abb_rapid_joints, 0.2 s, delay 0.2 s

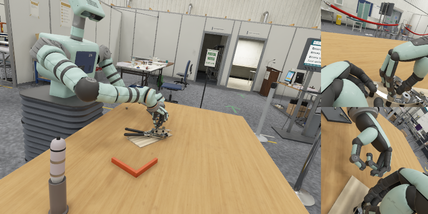R joints 72 38 -67 83 79 -56 27, 579 -33 51, -1 0 -100, 66 75 -1, 3, tips 12 32 104, 20 46 105, 6 47 105. L joints 38 12 -9 76 87 -67 30, 574 16 55, -22 -84 -50, -97 26 0, 5, tips 15 -27 90, 15 -52 92, 5 -36 62. Torso joints 206. Base. Camera 739 -945 449, -16 94 -30, 97 21 14
T_ROB_R: MoveAbsJ [71.8,38.2,-66.6,83.4,79.2,-56.0,27.0], vmax, fine, tool0;
T_ROB_R: g_MoveTo 2.7;
T_ROB_R: Set_thumb [11.9,31.5,103.7];
T_ROB_R: Set_index [19.6,46.4,104.7];
T_ROB_R: Set_middle [5.9,47.3,104.9];
T_ROB_L: MoveAbsJ [38.2,11.5,-9.0,75.6,87.2,-66.7,30.1], vmax, fine, tool0;
T_ROB_L: g_MoveTo 4.7;
T_ROB_L: Set_thumb [14.7,-27.0,90.2];
T_ROB_L: Set_index [15.0,-52.1,91.7];
T_ROB_L: Set_middle [5.3,-36.5,62.4];
Set_torso [205.9];
Set_base [0.0,0.0,0.0];

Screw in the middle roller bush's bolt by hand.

T_ROB_R: MoveAbsJ [71.0,31.8,-66.5,89.0,58.1,-85.4,93.3], vmax, fine, tool0;
T_ROB_R: g_MoveTo 0.0;
T_ROB_R: Set_thumb [12.8,33.7,103.2];
T_ROB_R: Set_index [19.4,45.4,104.3];
T_ROB_R: Set_middle [5.7,45.5,104.4];
T_ROB_L: g_MoveTo 4.2;
T_ROB_L: Set_thumb [14.9,-27.5,90.3];
T_ROB_L: Set_index [15.0,-52.2,91.7];
T_ROB_L: Set_middle [5.3,-36.6,62.0];
Set_base [-0.1,-0.1,0.0];
